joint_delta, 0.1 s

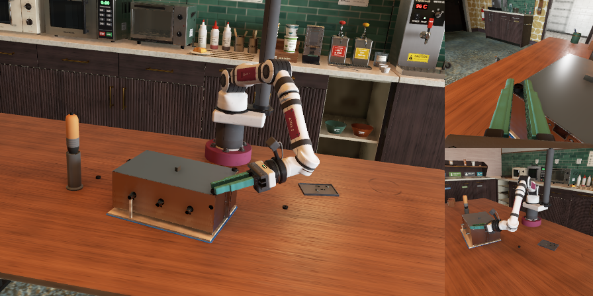R joints -31 67 73 -112 98 -71, 540 47 892, 49 -85 -21, -87 -50 0, 15. Camera 1500 181 1355, -93 -13 -35, -16 98 8

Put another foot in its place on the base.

R500503499501498503494
